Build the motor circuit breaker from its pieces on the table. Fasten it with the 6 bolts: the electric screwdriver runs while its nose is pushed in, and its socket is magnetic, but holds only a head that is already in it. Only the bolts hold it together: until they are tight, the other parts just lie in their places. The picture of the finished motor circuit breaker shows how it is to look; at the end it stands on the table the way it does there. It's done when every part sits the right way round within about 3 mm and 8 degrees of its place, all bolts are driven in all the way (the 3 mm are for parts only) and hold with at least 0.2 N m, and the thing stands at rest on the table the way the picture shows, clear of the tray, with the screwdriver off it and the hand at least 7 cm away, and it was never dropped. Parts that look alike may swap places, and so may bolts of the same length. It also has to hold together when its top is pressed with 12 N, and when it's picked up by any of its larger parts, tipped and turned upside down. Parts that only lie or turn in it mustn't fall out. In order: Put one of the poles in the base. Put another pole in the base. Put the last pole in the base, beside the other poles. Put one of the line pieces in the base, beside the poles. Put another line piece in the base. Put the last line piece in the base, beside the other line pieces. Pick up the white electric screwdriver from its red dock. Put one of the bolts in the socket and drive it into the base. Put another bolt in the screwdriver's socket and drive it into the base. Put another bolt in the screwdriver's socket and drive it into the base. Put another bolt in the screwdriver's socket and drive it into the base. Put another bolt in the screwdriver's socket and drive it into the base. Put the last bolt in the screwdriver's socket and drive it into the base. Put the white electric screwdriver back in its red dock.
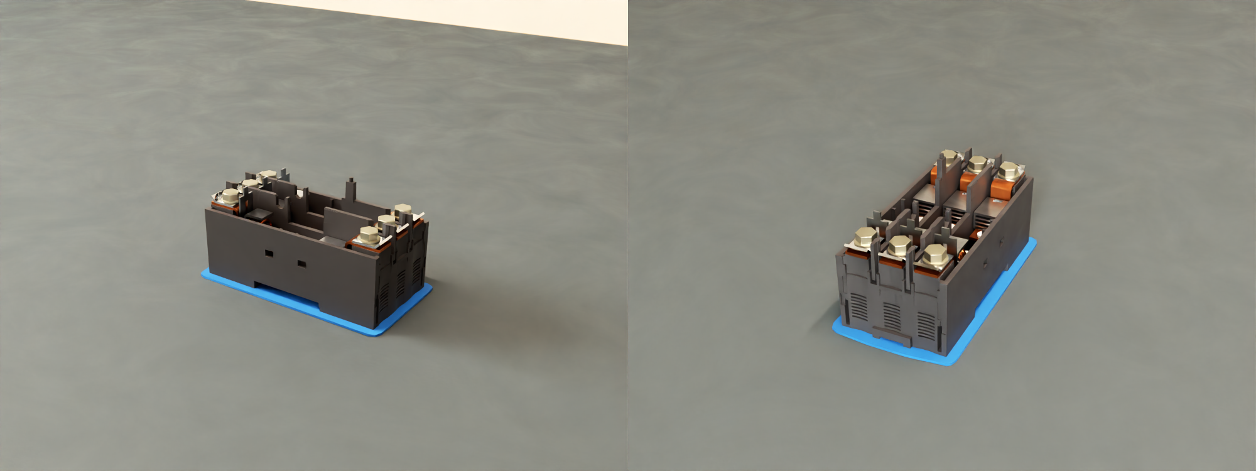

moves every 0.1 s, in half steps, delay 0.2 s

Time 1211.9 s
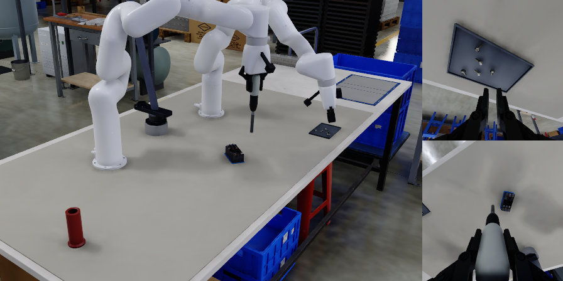C525 R542630648501600498412500453036e437564624 L636685712524597497513500599013e539570742

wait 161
L500506500
L500512500
L498524499
L498530499
L498534499
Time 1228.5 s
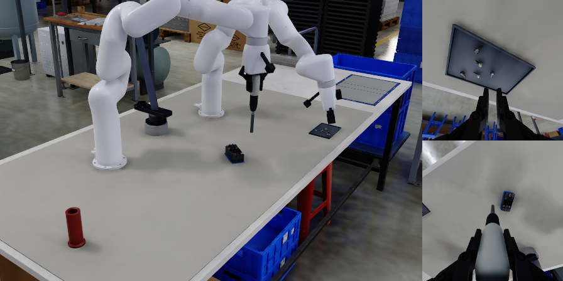C525 R542630648501600498412500453036e437564624 L636686712524597497513500599013e540570742

L500530500
L501520498
L500514500e511506506
L500508500
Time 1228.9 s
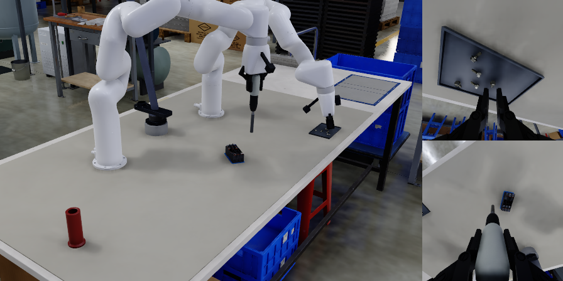C525 R542630648501600498412500453036e437564624 L636693712524597497513500599013e543573741

hold
hold
hold
L500500500500500500487
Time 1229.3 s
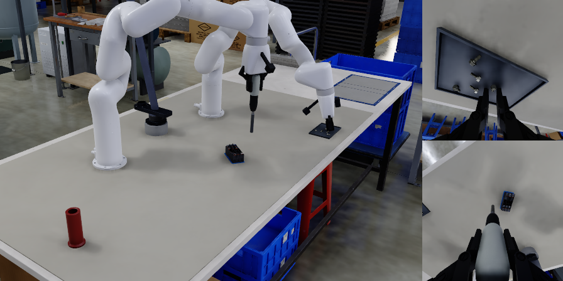C525 R542630648501600498412500453036e437564624 L636695711524597497513500599013e545574741

hold
hold
hold
hold
hold
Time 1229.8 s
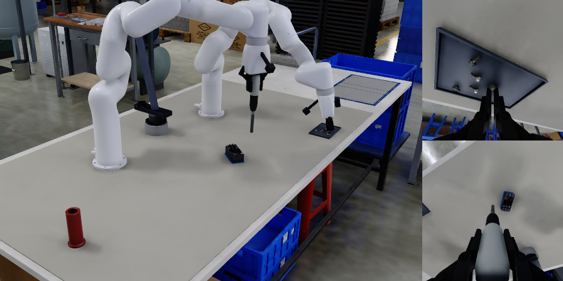C525 R542630648501600498412500453036e437564624 L636695711524597497513500599003e545574741

hold
hold
L500498500
L500496500
L502490501
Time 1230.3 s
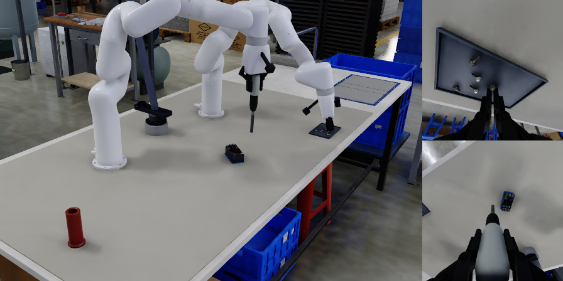C525 R542630648501600498412500453036e437564624 L636695711524597497513500599003e545574741

L502478501
L503468499
L501462498
L499468502
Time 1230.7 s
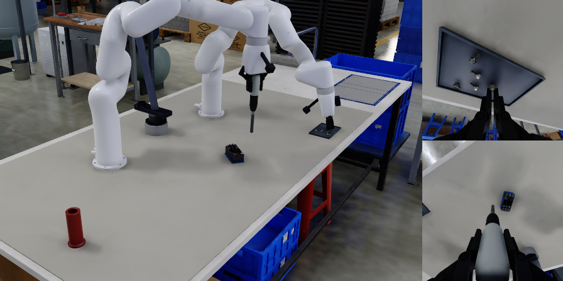C525 R542630648501600498412500453036e437564624 L636692712524597497513500599003e544573742

L502472501
L500484500
hold
hold
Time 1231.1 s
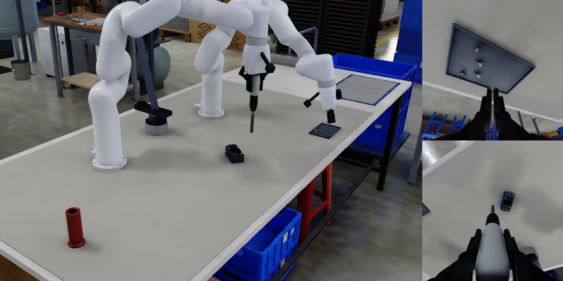C525 R542630648501600498412500453036e437564624 L636685712524597497513500599003e540570744

hold
hold
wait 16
L493498496501500503500
L483496489499498506500
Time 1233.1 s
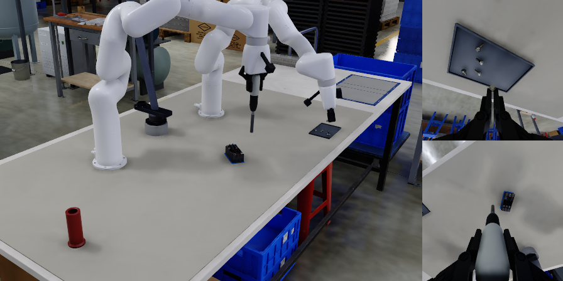C525 R542630648501600498412500453036e437564624 L636684712524597497513500599003e540570744

L469492477498496512500
L454492471498494520500
L438488459497490526500
L425490450495488531500
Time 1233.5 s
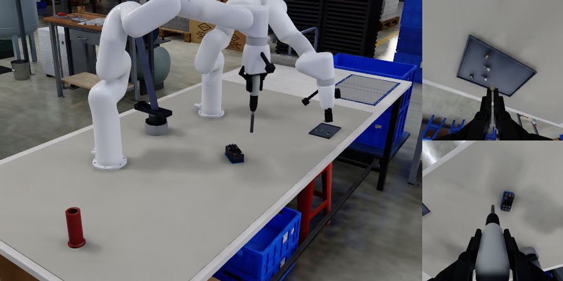C525 R542630648501600498412500453036e437564624 L631684708517598496510502599003e539569744

L415490443494488536500
L414490444495488538500
L411492442494488540500
L411494442494486540500
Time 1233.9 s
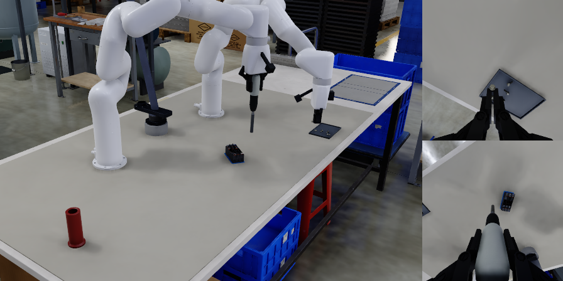C525 R542630648501600498412500453036e437564624 L614681698495600493501507600003e536568743

L411498438494486540500
L411500438493488537500
L409504437492488539500
L413504437492486539500
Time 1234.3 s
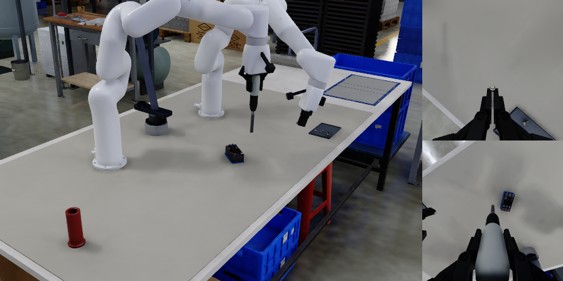C525 R542630648501600498412500453036e437564624 L595680685468594487488509599003e536568742

L412508439494486540500
L412508436493486537500
L412510439493486537500
L414514440492486539500
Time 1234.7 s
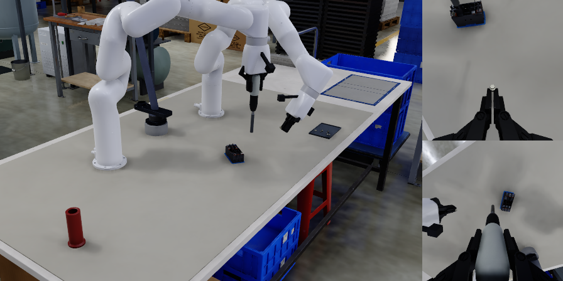C525 R542630648501600498412500453036e437564624 L576681671445581479476509597003e540571739

L418514442493486537500e522524476
L420512443494488536500
L427510449495488531500
L443510462496490525500
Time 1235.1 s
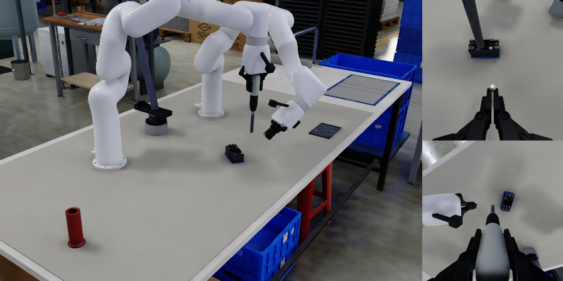C525 R542630648501600498412500453036e437564624 L557683658428562470465505593003e544575735

L462508473497492519500
L475506484498496512500
L487502491
hold
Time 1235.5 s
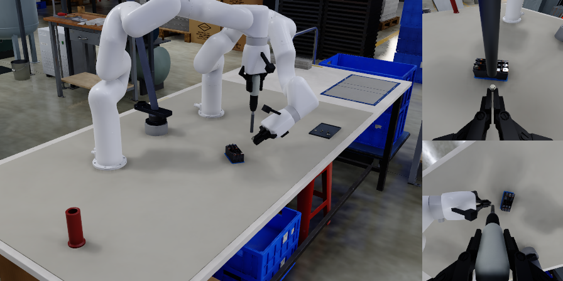C525 R542630648501600498412500453036e437564624 L546685650420548464459500591003e548580732

L500502500500498500500
hold
L502500501
hold
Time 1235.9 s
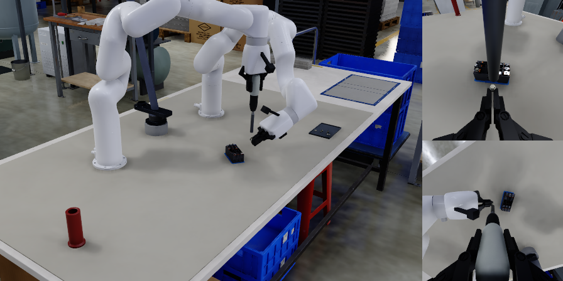C525 R542630648501600498412500453036e437564624 L545685649420547463458500591003e548580731

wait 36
R500500500
R500504500
R500508500500498500500
R501508498
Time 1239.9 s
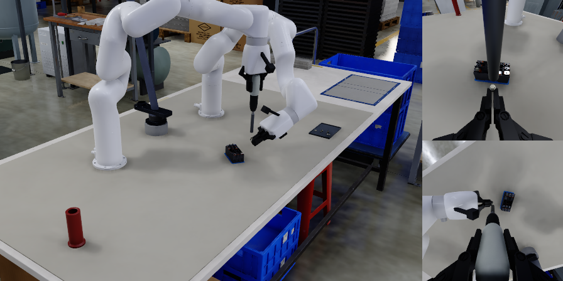C525 R542630648501600498412500453036e437564624 L545685649420547463458500591003e548580731

R501508498500498500500
R501510498500498500500
R500510500500498500500
R500508500500496500500
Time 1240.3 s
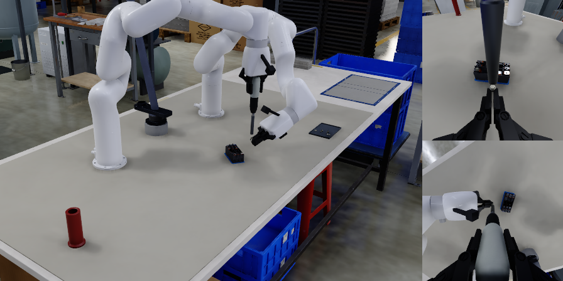C525 R542632648501600498413500452036e437564624 L545685650420547463458500591003e548580731

R500506500 L500498500
R500506500
R500506500
hold
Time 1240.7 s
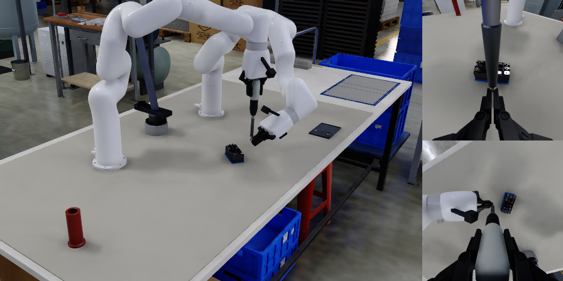C525 R542635647501600498414500450036e438564624 L545685650420547463458500591003e548580731

R499502502
L500500500
R500502500
R500498500500500500500 L500498500
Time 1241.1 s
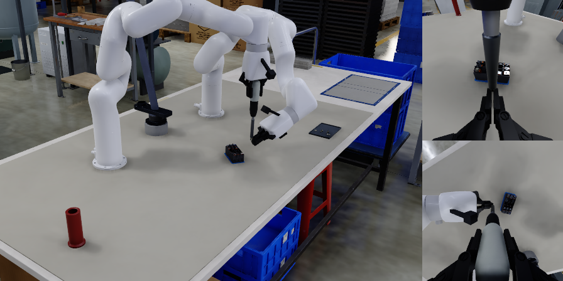C525 R542636648501600498414500450036e438564624 L545685650420547463458500591003e548580731

hold
hold
hold
L500500500
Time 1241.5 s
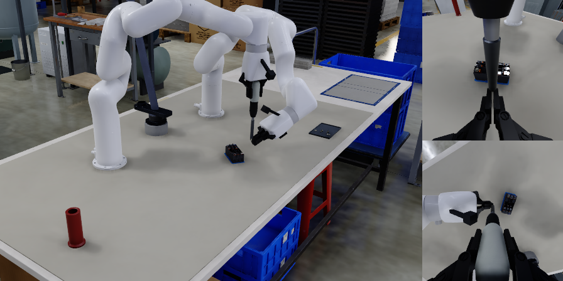C525 R542636648501600498414500450036e438564624 L545685650420547463458500591003e548580732

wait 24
L500500500500500500514
L500500500500500500507
hold
hold
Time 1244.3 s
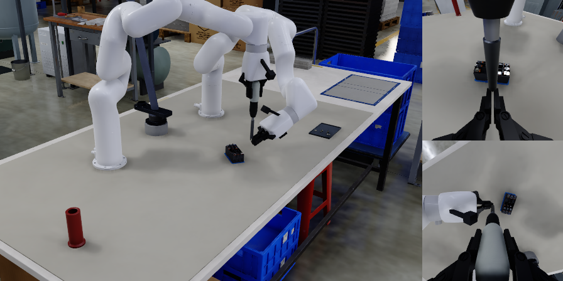C525 R542636648501600498414500450036e438564624 L545685649420547463458500591008e548580732

hold
R500494500
R500492500
R494488494
R487488486
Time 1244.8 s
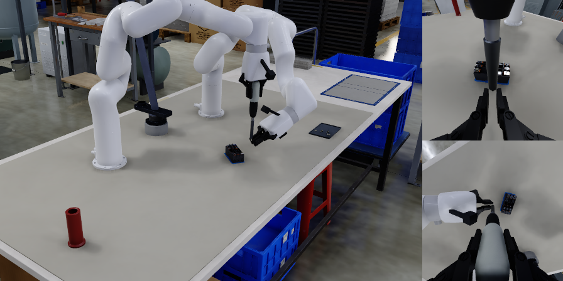C525 R542636648501600498414500450036e438564624 L545685649420547463458500591013e548580732

R478488477
R469488469
R464488462 L496500498
R460490456 L490498493499500502500
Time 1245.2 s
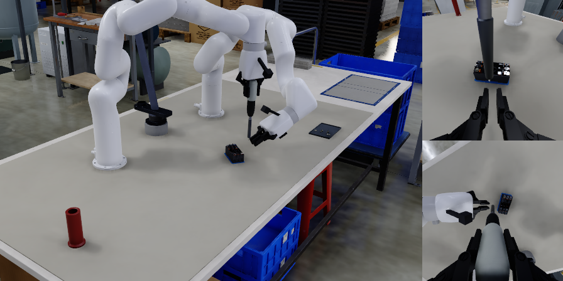C525 R538634644501600498414500450036e434563624 L545685650420547463458500591013e548580732

R458494457 L480496487497500505500
R459492462 L471494482496500507500
R467492468 L463494476495502509500
R476496473 L458492468495502509500
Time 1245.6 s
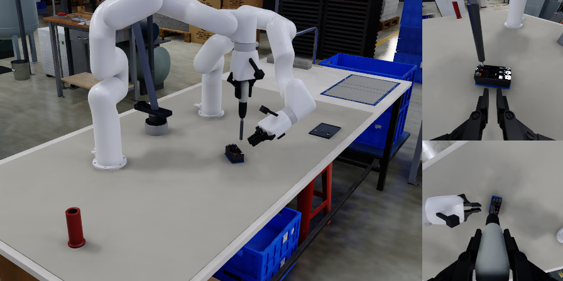C525 R530633635502600498414500450036e424560625 L542685648419545462458500591013e548580731

R485498485 L459494471497500510500
R494496494 L461492472497500510500
R497498496 L465498476495500509500
L476504482496498507500
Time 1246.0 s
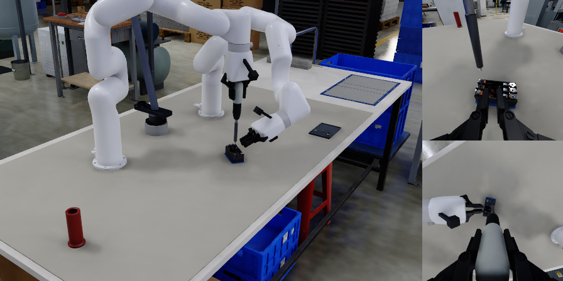C525 R525632631501600498414500450036e418559626 L534683641416538462458500591013e549582729

R501506498 L485512490
R500512500 L494512494499500502500
R498518499 L498508499
R500516500
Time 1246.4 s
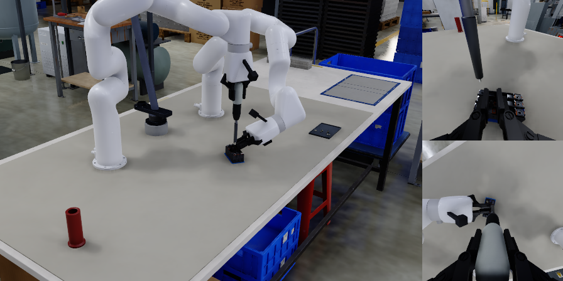C525 R525633630501600498414500450036e418559626 L529684638414534461458500591013e550584727

R500514500 L500504500
R500512500
hold
R500500500
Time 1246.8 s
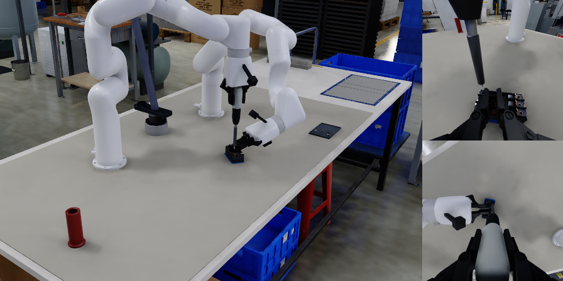C525 R525637630501600498414500450036e418559626 L529685638414533461458500591012e550585726

hold
hold
hold
hold
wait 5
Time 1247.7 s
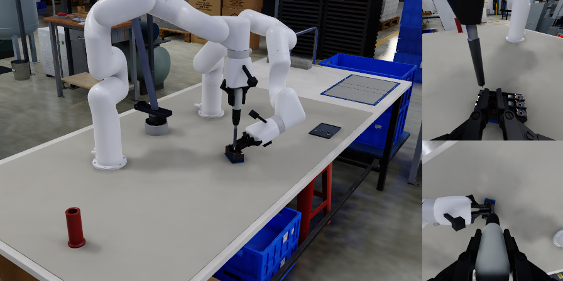C525 R525638630501600498414500450036e418559626 L529685638414533461458500591012e550585726

hold
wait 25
R500500500
R500504500
R500508500
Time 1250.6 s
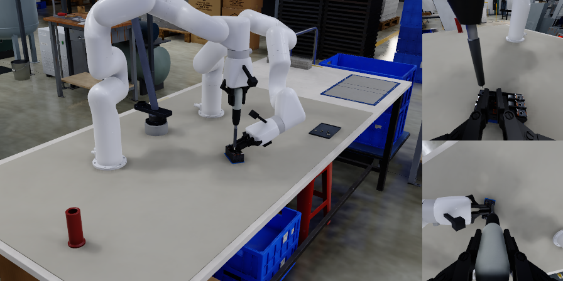C525 R525638630501600498414500450036e419559626 L529685638414533461458500591012e550585726

R500508500
R499506502
R499508502
R500510500
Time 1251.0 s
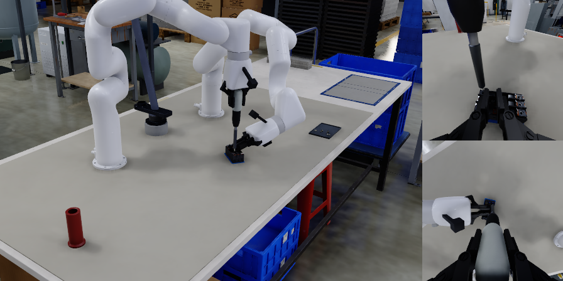C525 R525639630501600498414500450036e419559625 L529685638414533461458500591013e550585726

R501508498
R501506498
R500504500
R500502500
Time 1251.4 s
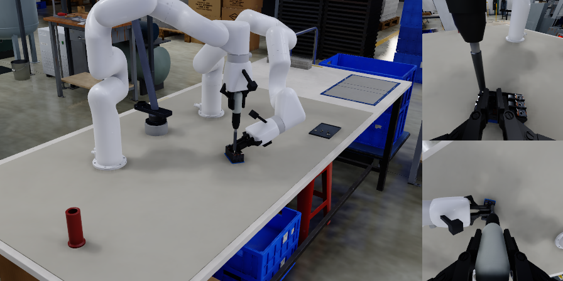C525 R525641630501600498414500450036e419559625 L529685638414533461458500591013e550585726

R500500500
R500500500
R498502499
R500502500
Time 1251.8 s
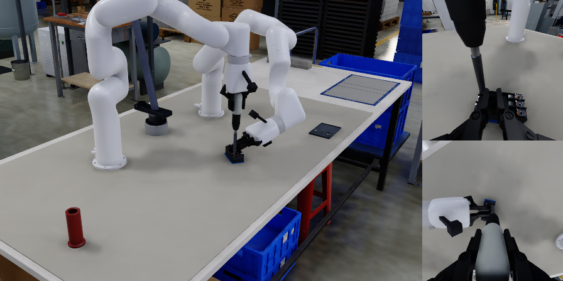C525 R525642630501600498414500450036e419559625 L529685638414533461458500591013e550585726

R501502498
R503502499
R500502500
R500504500
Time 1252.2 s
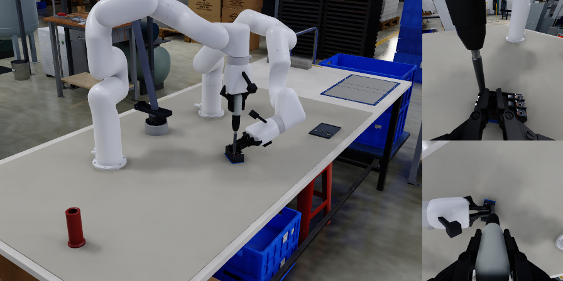C525 R525643630501600498414500450036e420559625 L529685638414533461458500591012e550585726

R500498500 L500500500500500500500
hold
hold
hold
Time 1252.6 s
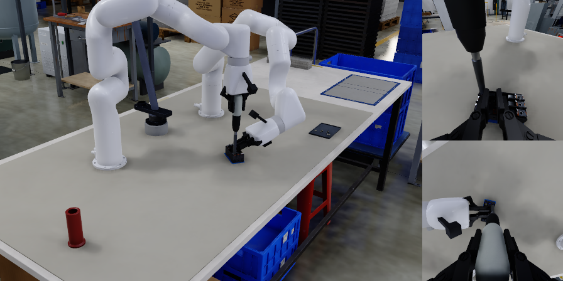C525 R525644630501600498414500450036e420559625 L529685638414533461458500591013e550585726

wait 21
R500500500
R500504500
R500510500
R500514500
hold
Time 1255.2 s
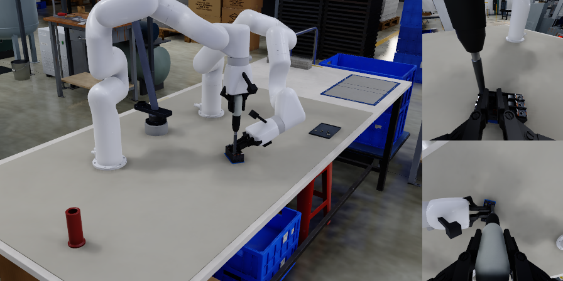C525 R525644630501600498414500450036e420559625 L529685638414533461458500591013e550585726

R498510499
R498510499
R498512499
hold
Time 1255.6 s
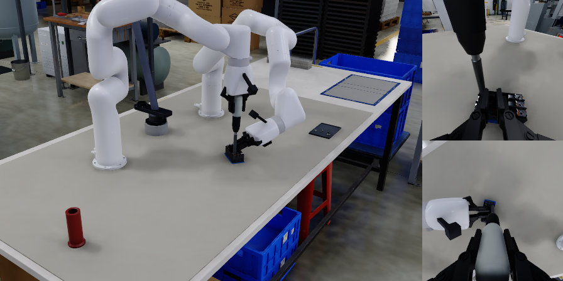C525 R525644630501600498414500450036e421559625 L529685638414533461458500591013e550585726

R498512499
R498512499
hold
R498512499
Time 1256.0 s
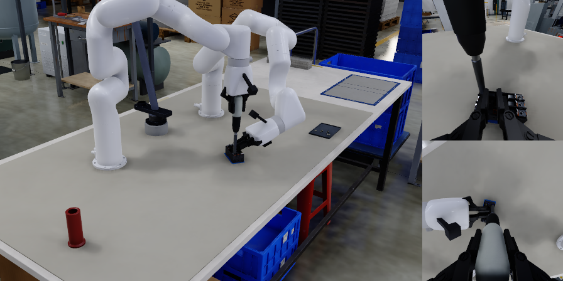C525 R525645630501600498414500450036e421559625 L529685638414533461458500591013e550585726

hold
R498512499
R498514499
hold
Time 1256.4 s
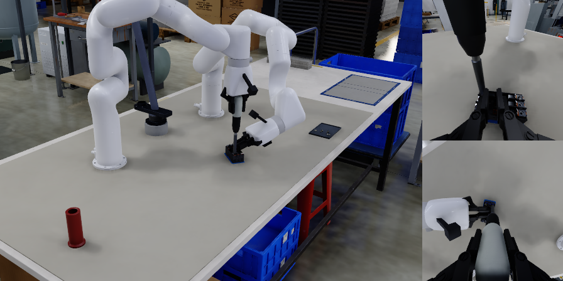C525 R525645630501600498414500450036e421559625 L529685638414533461458500591013e550585726

hold
hold
hold
hold
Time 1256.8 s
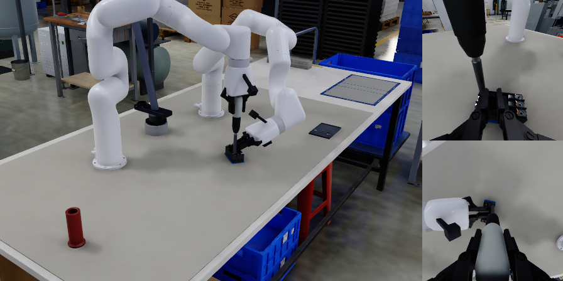C525 R525645630501600498414500450036e421559625 L529685638414533461458500591013e550585726

R498512499
hold
R498514499
hold
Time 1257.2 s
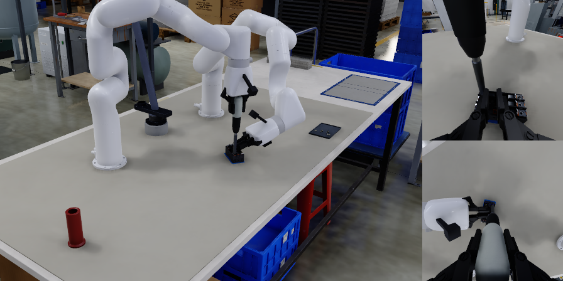C525 R525645630501600498414500450036e421559625 L529685638414533461458500591013e550585726

hold
hold
hold
hold
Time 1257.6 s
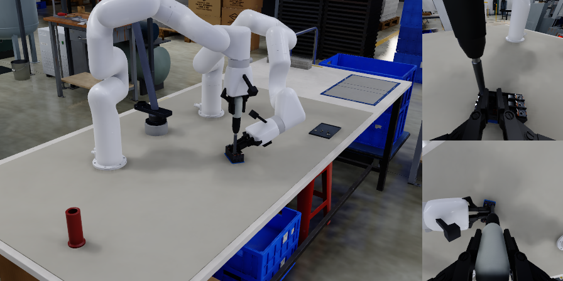C525 R525646630501600498414500450036e421559625 L529685638414533461458500591013e550585726

hold
hold
R498512499
R498514499
